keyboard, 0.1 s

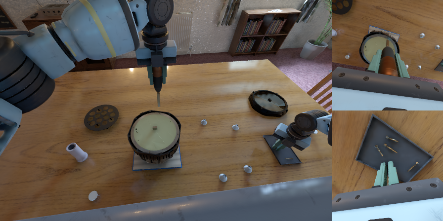R 519 611 304, 0 100 0, 75 0 -66, 6. L -29 293 391, 0 100 1, 99 0 12, 31. Base. Camera 626, 0 75 66, 100 0 0

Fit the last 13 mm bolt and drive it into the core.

R> d1 r2 x6 L> x31
